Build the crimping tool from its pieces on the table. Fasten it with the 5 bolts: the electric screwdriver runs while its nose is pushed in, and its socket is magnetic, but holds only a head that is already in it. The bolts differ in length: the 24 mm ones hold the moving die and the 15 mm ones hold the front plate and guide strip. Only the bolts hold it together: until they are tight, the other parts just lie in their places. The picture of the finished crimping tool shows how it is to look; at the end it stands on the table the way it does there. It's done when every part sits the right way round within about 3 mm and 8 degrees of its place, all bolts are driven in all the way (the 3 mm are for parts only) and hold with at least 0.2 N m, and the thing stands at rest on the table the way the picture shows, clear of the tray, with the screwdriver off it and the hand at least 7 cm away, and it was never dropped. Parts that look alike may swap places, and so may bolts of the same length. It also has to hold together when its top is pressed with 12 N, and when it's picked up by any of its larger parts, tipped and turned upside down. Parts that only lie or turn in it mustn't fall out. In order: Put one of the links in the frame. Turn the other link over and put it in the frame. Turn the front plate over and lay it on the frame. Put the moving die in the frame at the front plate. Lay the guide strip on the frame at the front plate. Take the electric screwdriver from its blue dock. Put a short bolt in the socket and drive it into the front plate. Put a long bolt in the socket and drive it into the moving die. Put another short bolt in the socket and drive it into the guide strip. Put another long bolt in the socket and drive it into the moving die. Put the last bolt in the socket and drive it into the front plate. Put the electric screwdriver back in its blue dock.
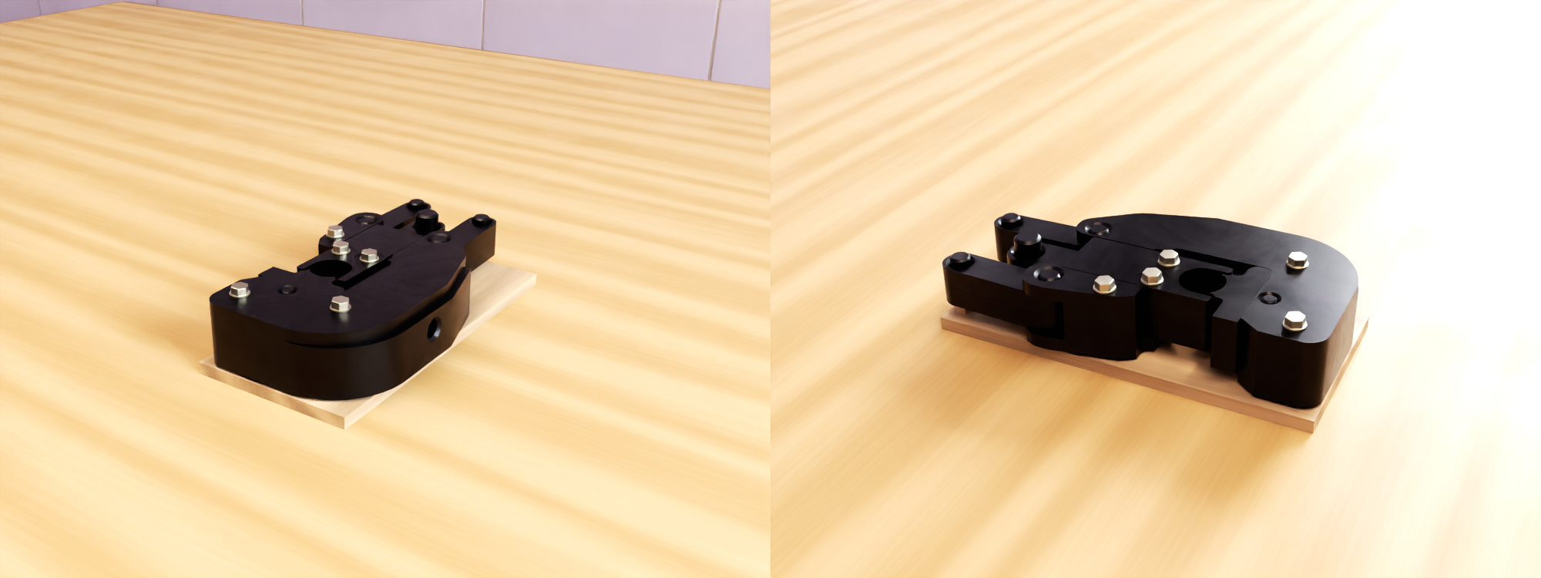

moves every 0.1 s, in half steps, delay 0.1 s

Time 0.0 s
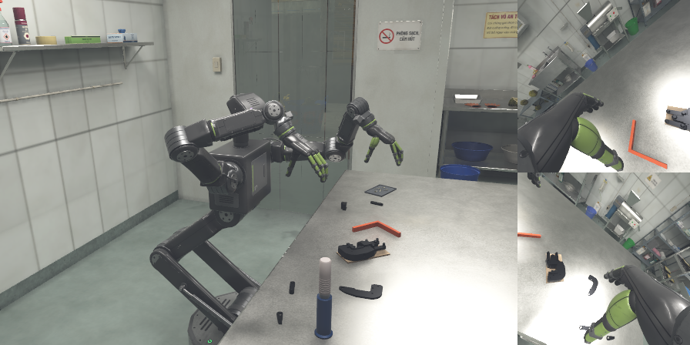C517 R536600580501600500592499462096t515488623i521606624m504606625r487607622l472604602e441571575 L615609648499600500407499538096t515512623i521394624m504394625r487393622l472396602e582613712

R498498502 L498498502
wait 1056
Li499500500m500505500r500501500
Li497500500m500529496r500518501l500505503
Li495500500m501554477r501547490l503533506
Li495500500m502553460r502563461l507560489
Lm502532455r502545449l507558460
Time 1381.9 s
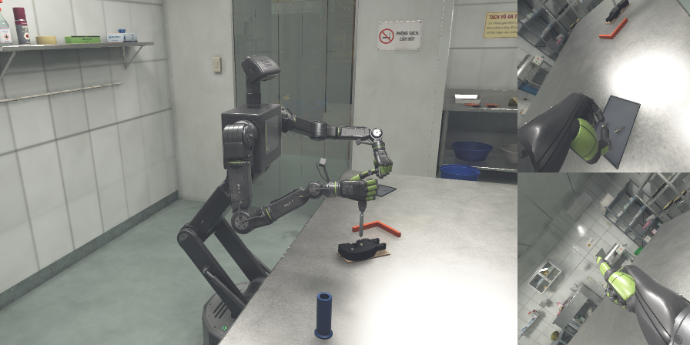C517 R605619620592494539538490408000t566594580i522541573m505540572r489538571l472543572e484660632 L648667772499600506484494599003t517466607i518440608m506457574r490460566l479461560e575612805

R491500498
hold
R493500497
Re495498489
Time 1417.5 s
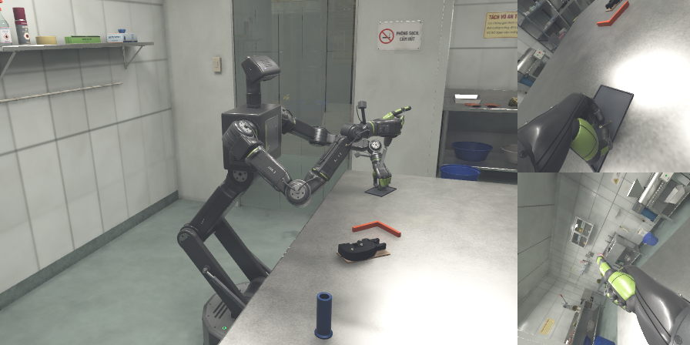C517 R631569665554481582584512448000t566594580i522540572m505539572r489537570l472542572e533629619 L648683773498600505478495598003t517466607i518440608m506457574r490460566l479461560e574620801

Lt500497498i500503499m500500499r500500499l500499499
Lt501494497i501505497m500500497r500500497l501500497
Lt501494497i501506497l501499497
Lm500500497r500500497
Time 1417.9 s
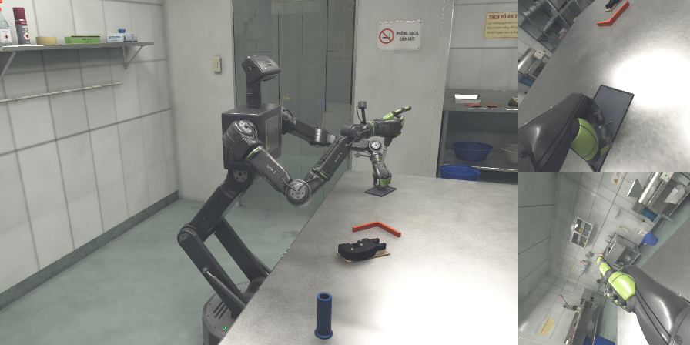C517 R632569665554481582584512448000t566594580i522540572m505539572r489537570l472542572e533630619 L648684773498600505478495598000t518463604i519443606m506457572r490460564l479461558e574620801

Li500502500m500500497r500500497l501500497
Lt500498500i500502500m500500497l500500498
Lm500500497r500500497l500500498
Lt500497500i500503500m500500497r500500497l500500498
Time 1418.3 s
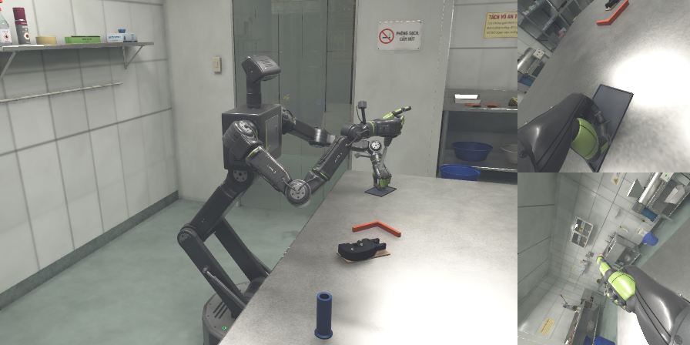C517 R632569665554481582584512448000t566594580i522540572m505539572r489537570l472542572e533630619 L648684773498600505478495598000t518460604i519445605m506457568r490460561l479460555e574620801

Lm500500497l500499498
Lt500497499i501504499m500500497r500499497l500499498
Lt500496499l500499498
Li501505498m500499498
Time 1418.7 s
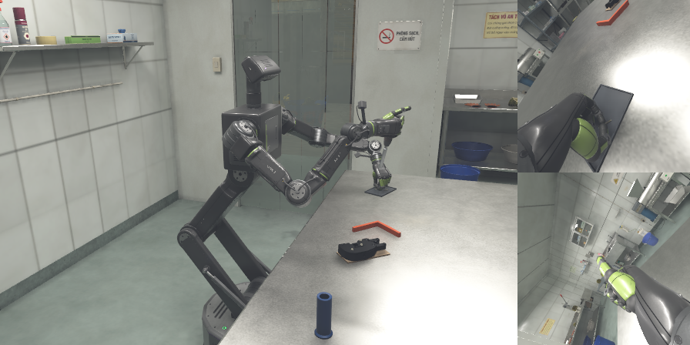C517 R631569665554481582584512448000t566594580i522540572m505539572r489537570l472542572e533630619 L648684773498600505478495598000t518460604i519445606m506457565r490460558l478459552e574620801

Lr500499499l500499499
Lm500499499
Lm500499499r499498499
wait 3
L498492498
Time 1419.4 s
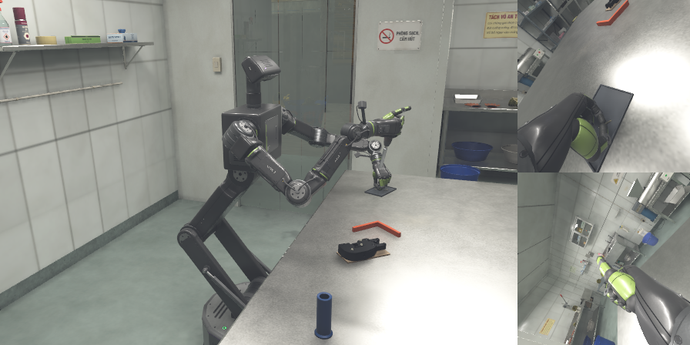C517 R632569665554481582584512448000t566594580i522540572m505539572r489537570l472542572e533630619 L648684773498600505478495598000t518460605i519446606m506455562r490458556l478458551e574620801

L498484498
L498474498t501495498i501505497
L498468498
L498466500
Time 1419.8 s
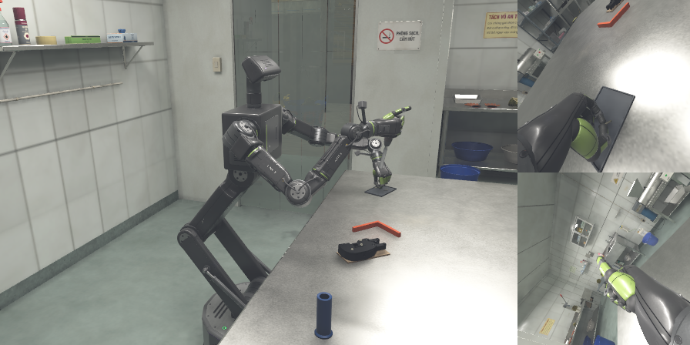C517 R632569665554481582584512448000t566594580i522540572m505539572r489537570l472542572e533630619 L648680773498600505479494598000t518460605i519446607m506455562r490458556l478458551e573619803

L498470500t500495498
L498480500
Li501506497
L498496498
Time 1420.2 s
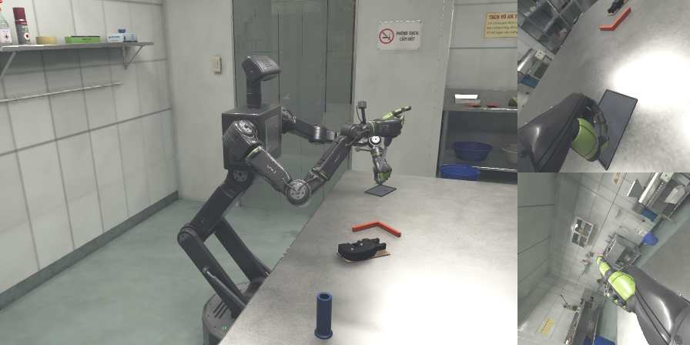C517 R632569665554481582584512448000t566594580i522540572m505539572r489537570l472542572e533630619 L648676773498600505479494598000t518459605i519446607m506455562r490458556l478458551e573617804

hold
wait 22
Lt501495498
hold
hold
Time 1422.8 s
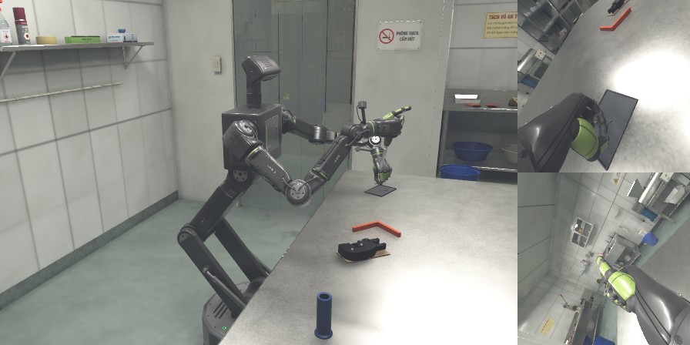C517 R632569665554481582584512448000t566594580i522540572m505539572r489537570l472542572e533630619 L648676773498600505479495598000t518460606i520446607m506455562r490458556l478458551e573617804

Li501506496
hold
hold
hold
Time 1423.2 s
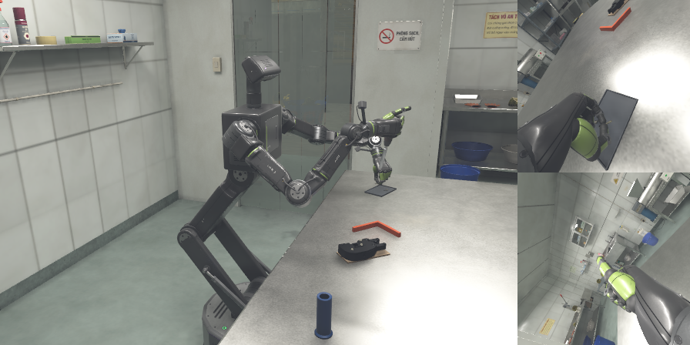C517 R632569665554481582584512448000t566594580i522540572m505539572r489537570l472542572e533630619 L648676773498600505479495598000t518460606i520446607m506455562r490458556l478458551e573617804

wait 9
Lt501496498
hold
hold
hold
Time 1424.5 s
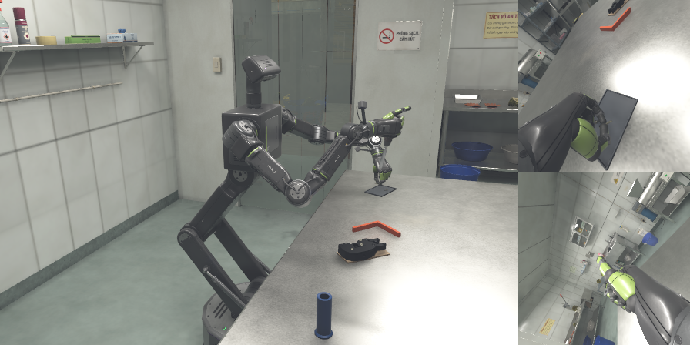C517 R632569665554481582584512448000t566594580i522540572m505539572r489537570l472542572e533630619 L648676773498600505479495598000t519460606i520446607m506455562r490458556l478458551e573617804

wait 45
Li500506495
hold
L497494495500502498500t501494497i501508494m500500501
L491488477498506492500t502489494i503512492
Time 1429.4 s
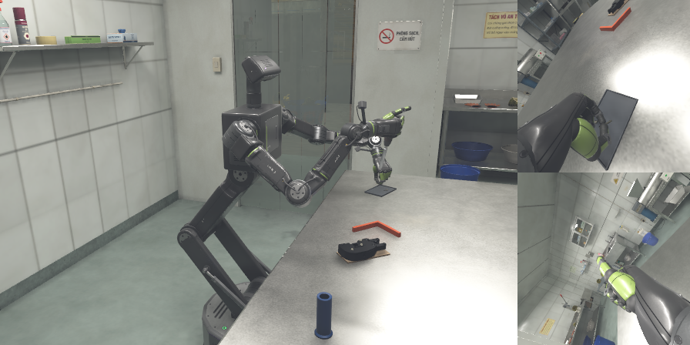C517 R632569665554481582584512448000t566594580i522540572m505539572r489537570l472542572e533630619 L648676773498600505479495598000t519460606i519446607m506455562r490458556l478458551e573617804

L483478459495510487500i503512491
L474470440494516483500t502488494
L471464425491522477500t501488494
L469460417490526475500i503513491m500500499
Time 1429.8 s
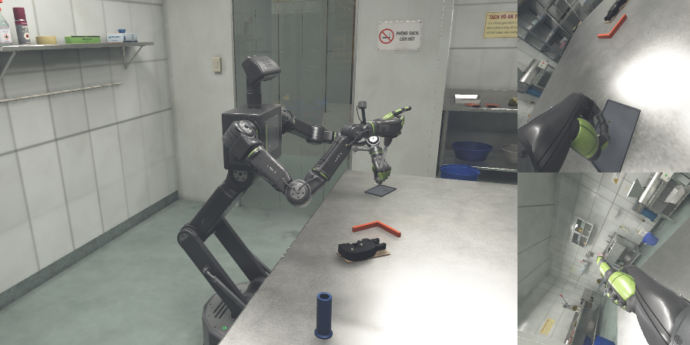C517 R632569665554481582584512448000t566594580i522540572m505539572r489537570l472542572e533630619 L645671763510600502488500599000t519459606i519446607m506455563r490457556l478458551e569618808

L468460413490526474500e490502508
L472458410488526474500
L472458410488526474500
L470458410490526474500
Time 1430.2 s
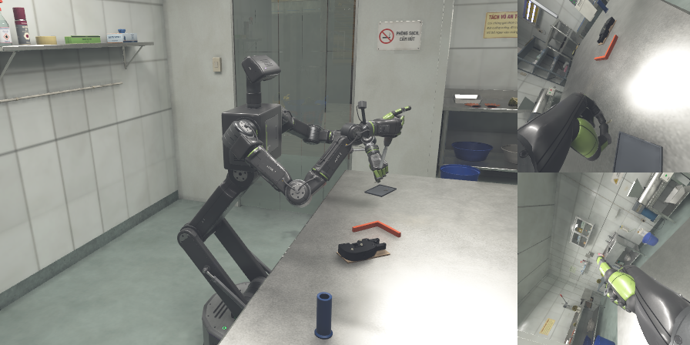C517 R632569665554481582584512448000t566594580i522540572m505539572r489537570l472542572e533629619 L640663743528596490508508599000t519459606i519446607m506455562r490457556l478458551e567619809

L467460409490526474500
L469460408488526476500
L469460408488526476500
L472460410490526474500
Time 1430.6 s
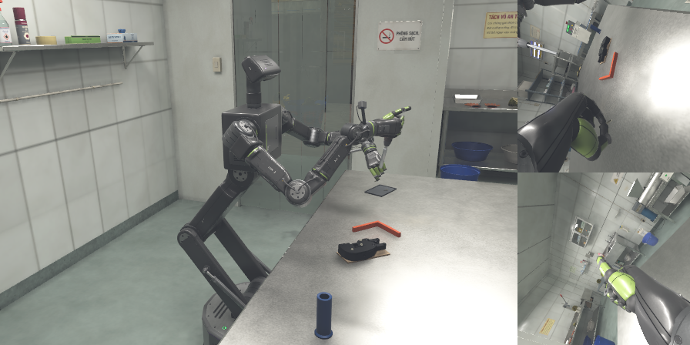C517 R632569665554481582584512448000t566594580i522540572m505539572r489537570l472542572e533629619 L634654723542587477529511595000t519459606i519446607m506455562r490457556l478458551e569623805

L472458410490526472500
L472460412490526474500e521514465
L470462412490526474500
L470462412488524474500i503513490
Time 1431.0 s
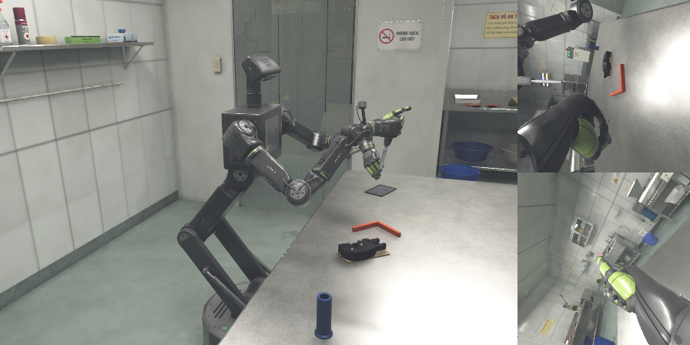C517 R632569665554481582584512448000t566594580i522540572m505539572r489537570l472542572e533630619 L629646704553576462549509587000t519459606i519446607m506455562r490457556l478458551e573626797

L470462412488526474500
L472464412490526474500
L472464412490526474500
L473464414490526474500
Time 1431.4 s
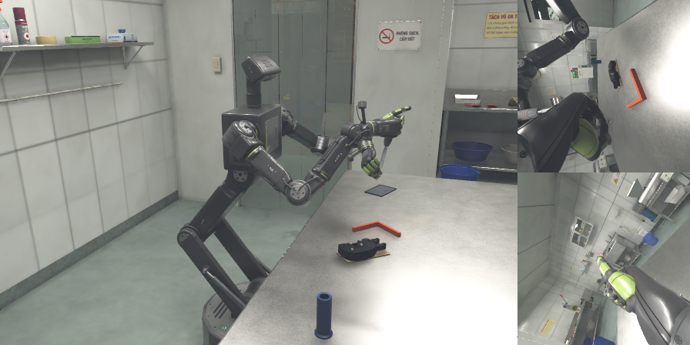C517 R632569665554481582584512448000t566594580i522540572m505539572r489537570l472542572e534630619 L624639686557563448564505577000t519459606i519446607m506455562r490457556l478458551e576629789

L473464418490524475500
L476466430491520479500
L479472443494516483500
L483480459495512487500
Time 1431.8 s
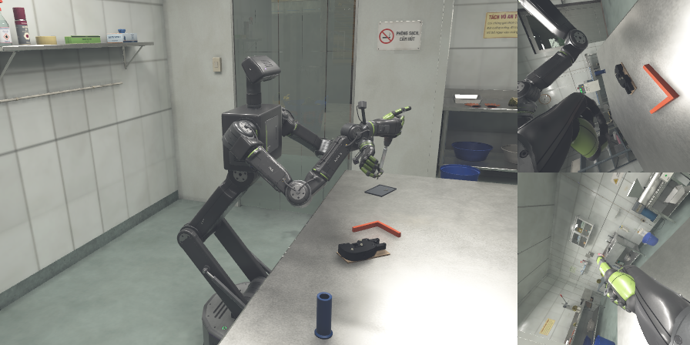C517 R632569664554481582584512448000t566594580i522540572m505539572r489537570l472542572e533630619 L619630667557547433578497563000t519459606i519446607m506455562r490457556l478458551e581630774

L488486474496510491500
L493494489
hold
hold
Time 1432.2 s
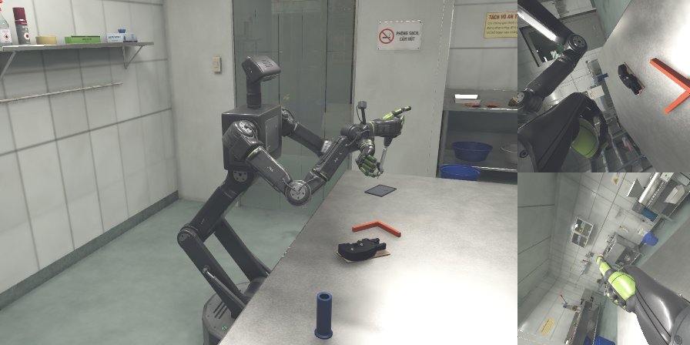C517 R631569664554481582584512448000t566594580i522540572m505539572r489537570l472542572e533630619 L617628662555543429581493559000t519459606i519446607m506455562r490457556l478458551e582630771

hold
Lt500489494
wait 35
Li503514489
hold
hold
hold
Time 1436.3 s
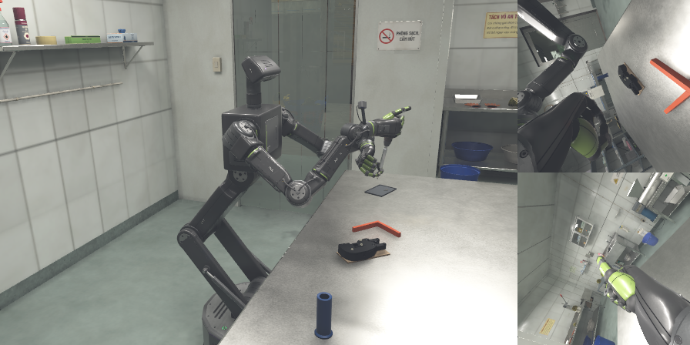C517 R631569664554481582584512448000t566594580i522540572m505539572r489537570l472542572e533630619 L617628662555543429581493559000t519459606i519446607m506455562r490457556l478458551e582630771

Lt499489494
hold
hold
Lt500489494
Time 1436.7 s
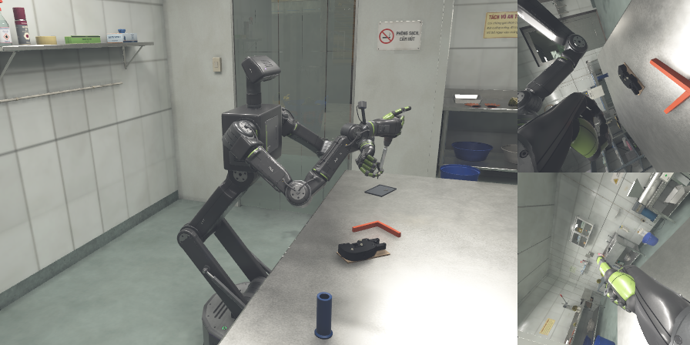C517 R631569664554481582584512448000t566594580i522540572m505539572r489537570l472542572e533630619 L617628662555543429581493559000t518459606i519446607m506455562r490457556l478458551e582630771

hold
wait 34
L498490500
L500480500502500498500
L500476498
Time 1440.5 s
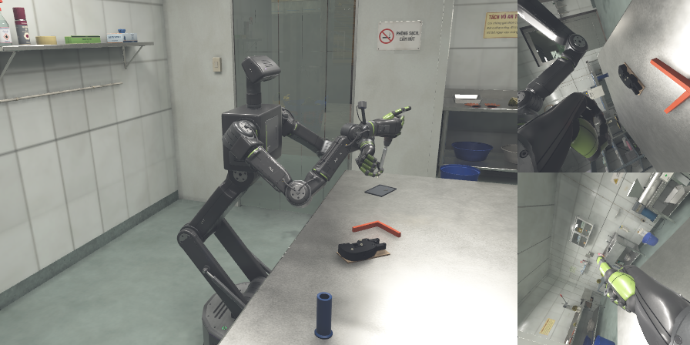C517 R632569664554481582584512448000t566594580i522540572m505539572r489537570l472542572e533630619 L618627662555543429581493559000t518459606i519446607m506455562r490457556l478458551e582630771

L500478498
L500482498500502498500
L500488498
L498492498
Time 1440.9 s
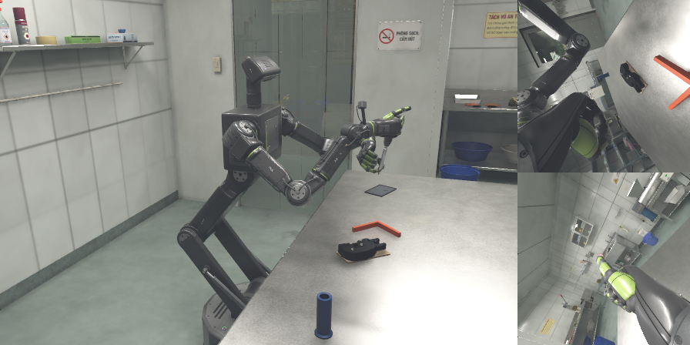C517 R631569664554481582584512448000t566594580i522540572m505539572r489537570l472542572e533630619 L618623661555542428581492558000t518459606i519446607m506455562r490457556l478458551e583628770

L498494500
L498494500
L498494500
L498494500502494498500
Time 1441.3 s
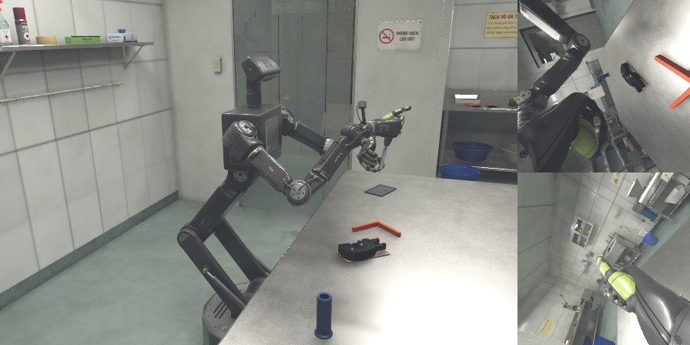C517 R631569664554481582584512448000t566594580i522540572m505539572r489537570l472542572e534630619 L618623661555542428581492558000t518459606i519446607m506455562r490457556l478458551e584627770

L498496500501484496500
L496496499501480496500
L496496499503480495500
L496496499503478495500
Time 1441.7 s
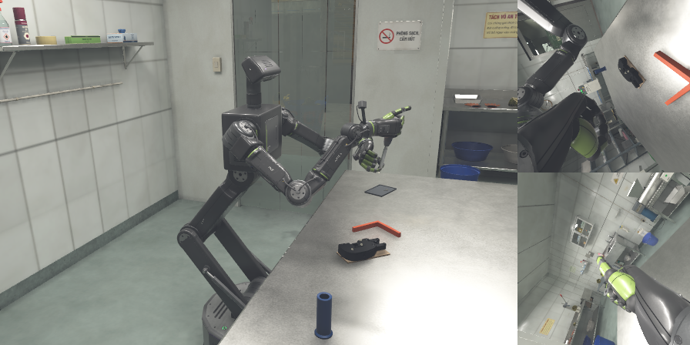C517 R631569665554481582584512448000t566594580i522540572m505539572r489537570l472542572e534629619 L618622661565542437573488568000t518459606i519446607m506455562r490457556l478458551e583628770

L496496499501478496500
L496496499501480494500
L496496501503480493500
L496496501503480495500
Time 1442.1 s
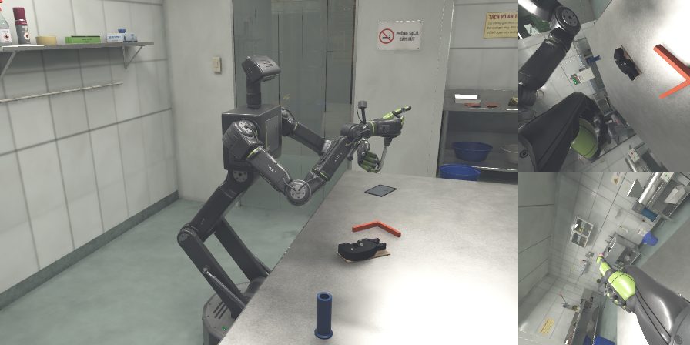C517 R632569665554481582584512448000t566594580i522540572m505539572r489537570l472542572e534629619 L619622661575539447562485577000t518459606i519446607m506455562r490457556l478458551e583629770

L496500499503480495500
L496500499501484496500
hold
Lt500490495
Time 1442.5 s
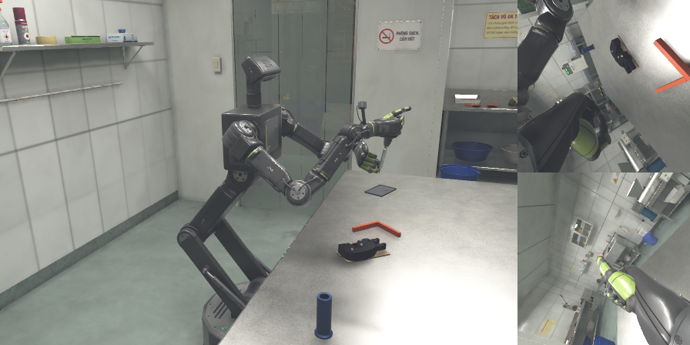C517 R631569664554481582584512448000t566594580i522540572m505539572r489537570l472542572e533630619 L619622662582538458551483584000t518459606i519446607m506455562r490457556l478458551e581631766

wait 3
Lt500493496i502510492
Lt500498499i500503498
Lt500501500i500499500
Lt500504500i500496500
Lt500506500i500494500m500500501
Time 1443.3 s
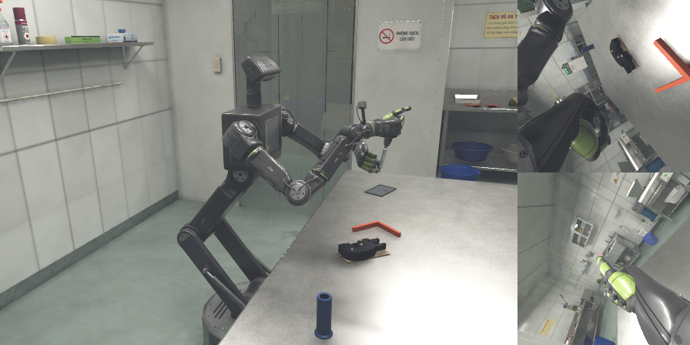C517 R631569664554481582584512448000t566594580i522540572m505539572r489537570l472542572e533630619 L619622662582538458552483584000t518461606i519445607m506455562r490457556l478458551e581631766

Lt500506500m500501505r500502503l500500503
Li499497500m500501506r500502506l500501504
Lm500500506r500501505l501502506
Lm500500506r500500503l501501503
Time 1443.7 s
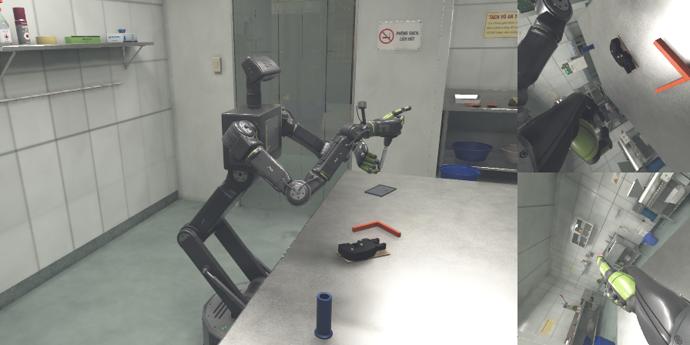C517 R631569664554481582584512448000t566594580i522540572m505539572r489537570l472542572e533630619 L619622662582538458552483584003t518466606i518440608m506456567r490459560l478459554e581631766

Lm500500502r500500502
L496496501m500500502r500500502l500500502
L489494507m500500502r500500502
L478492513r500500502
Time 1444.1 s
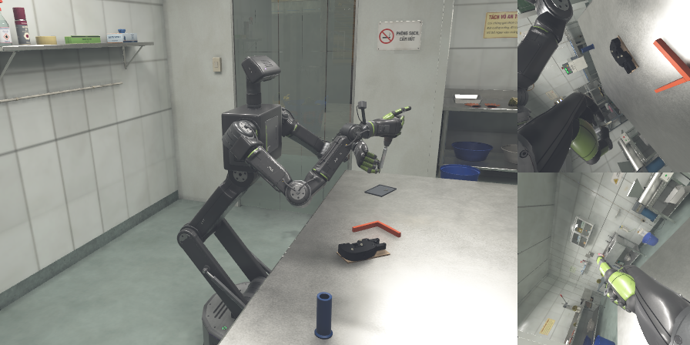C517 R632569664554481582584512448000t566594580i522540572m505539572r489537570l472542572e533630619 L618622662582538457552483584004t518466606i518439608m507456571r490459563l478460558e581631767

L467490518m500500502r500500502l500500501
L464490520m500500502
L466492520r500500502
L472494514l501501501
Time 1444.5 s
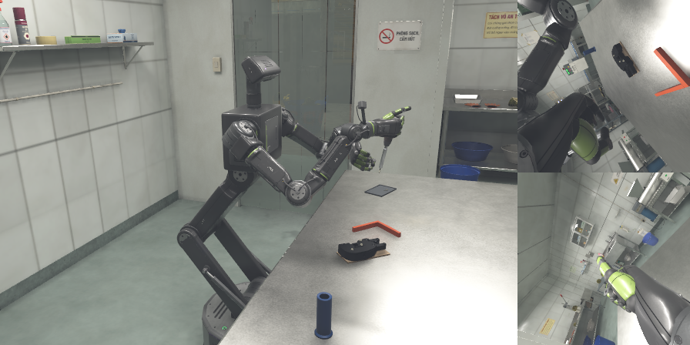C517 R631569664554481582584512448000t566594580i522540572m505539572r489537570l472542572e533630619 L612620666582538457551483584004t518467606i518439608m507456574r490459565l478460559e580632769

L483496508
hold
hold
hold
hold
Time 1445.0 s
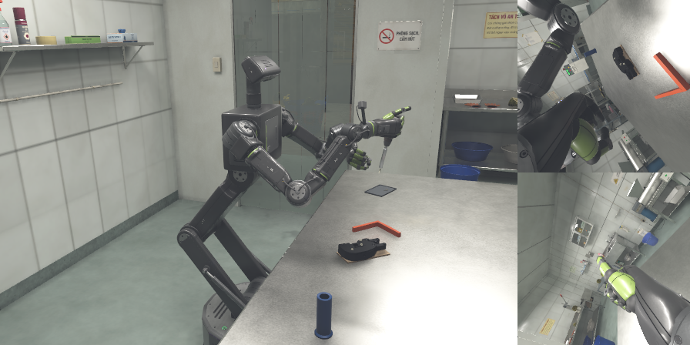C517 R632569664554481582584512448000t566594580i522540572m505539572r489537570l472542572e533630619 L609620667582538458552483584004t518467606i518439608m507456574r490459566l479461560e580633771

hold
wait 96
R493502495498502500500 L497496507501500504500
R483512481496508499500 L498494519502498508500
R474526465494514499500 L500490535502496516500
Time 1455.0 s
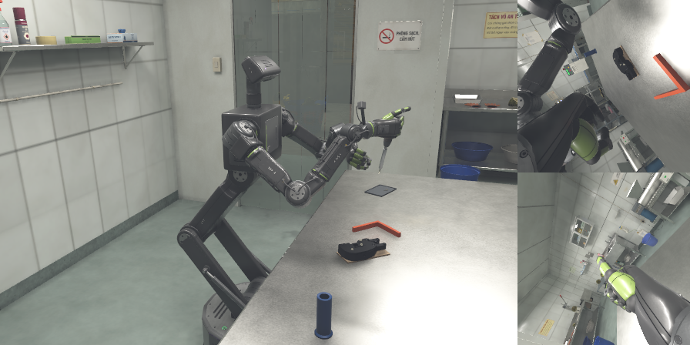C517 R630570663556481581583511445000t566594580i522540572m505539572r489537570l472542572e532631619 L609620669581541458552484584004t518467606i518439608m507456574r490459566l479461560e580632772

R466538450492518500500 L501488551501494524500
R462546441490520500500e442536480 L502488563503492530500
R457550436490522500500 L501488569503492532500
R457552434489524498500 L500486576503492534500
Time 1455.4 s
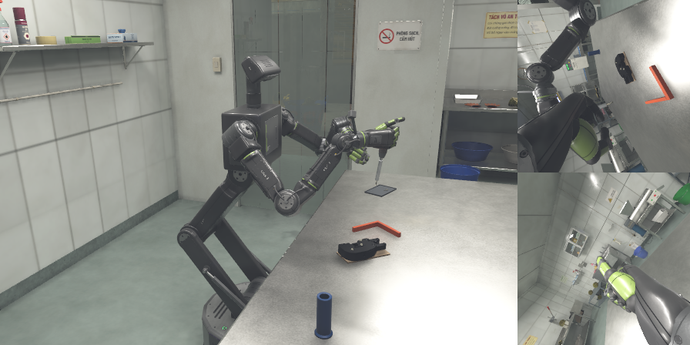C517 R623581650567486573574506433000t566594580i522540572m505539572r489537570l472542572e520639615 L609618682573557463550493587004t518467606i518439608m507456574r490459566l479461560e580628781

R457554434489524498500e430540491 L501488580505492534500
R457554436489524498500 L503486577503492534500
R457554436490524500500 L504486573503492534500
R457554436490524500500 L504486573503490534500e490480539
